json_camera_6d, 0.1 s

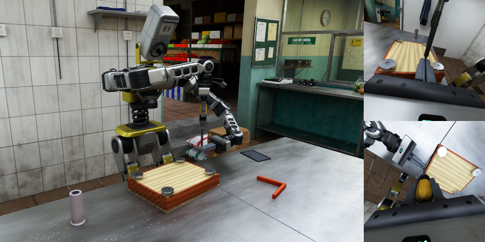R 96 -35 1294, -2 97 25, -9 24 -97, 31. L 101 131 1343, -84 23 -49, -54 -22 81, 2. Base. Camera 587, 2 -97 -25
{"right": {"position": [0.096, -0.035, 1.294], "rotation": [0.996, 0.041, -0.081, -0.089, 0.245, -0.965], "gripper": 0.031}, "left": {"position": [0.101, 0.131, 1.343], "rotation": [-0.073, -0.949, -0.308, -0.538, -0.223, 0.813], "gripper": 0.002}, "base": [0.000, 0.000, 0.000]}

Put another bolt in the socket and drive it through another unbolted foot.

{"right": {"position": [0.096, -0.035, 1.294], "rotation": [0.996, 0.041, -0.082, -0.089, 0.245, -0.966], "gripper": 0.000}, "left": {"position": [0.101, 0.131, 1.343], "rotation": [-0.073, -0.949, -0.308, -0.538, -0.222, 0.813], "gripper": 0.000}, "base": [0.000, 0.000, 0.000]}
